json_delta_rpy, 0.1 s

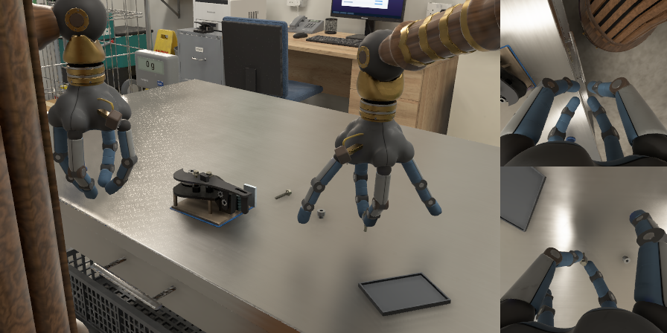R 477 -457 53, 0 0 -100, 97 25 0, 11, tips 0 -16 178, 115 0 177, 0 15 179, -127 0 173. L 404 15 108, 0 0 -100, -100 3 0, 29, tips 0 24 179, 24 0 179, 0 -24 179, -23 1 179. Base. Camera -404 -375 488, 92 14 -37, 15 -99 1

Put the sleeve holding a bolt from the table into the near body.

{"right": {"position": {"x": -0.2, "y": -0.1, "z": 1.5}, "grip": 0.00}, "left": {"grip": 0.14}}
